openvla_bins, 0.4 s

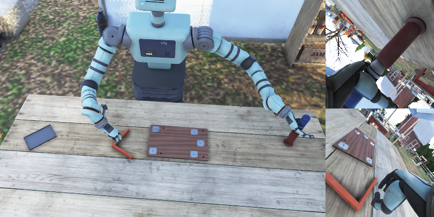R -234 155 1244, 0 64 77, 83 43 -35, 4, tips 14 27 90, 15 51 92, 5 36 62. L 704 93 1217, 98 20 -8, 21 -81 55, 81, tips 13 11 103, 18 -89 104, 4 -89 105. Base. Camera 1905, 0 -64 -77

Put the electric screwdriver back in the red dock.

128 128 128 128 128 128 13 128 128 128 128 128 128 128 128 128 96 124 132 127 129 127 255 128 128 128 128 128 128 128 128 128 128 128 128
